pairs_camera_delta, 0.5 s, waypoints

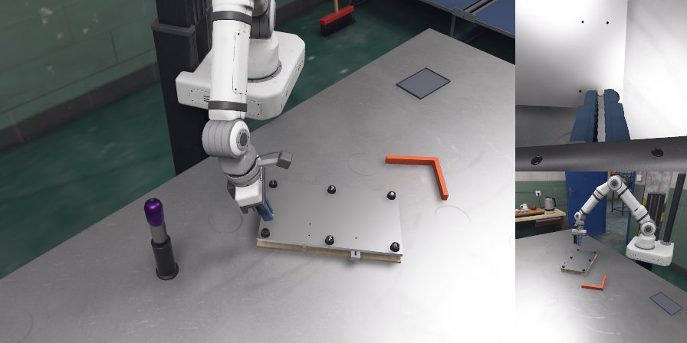R 20 87 1047, 34 66 67, -1 71 -70, 6. Base. Camera 1651, 0 -71 -71

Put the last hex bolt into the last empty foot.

position x=-9 y=+17 z=+0 rotation rx=-0.3 ry=+2.3 rz=+0.5 grip=-1 | base forward=+0 left=+0 turn_left=+0.0
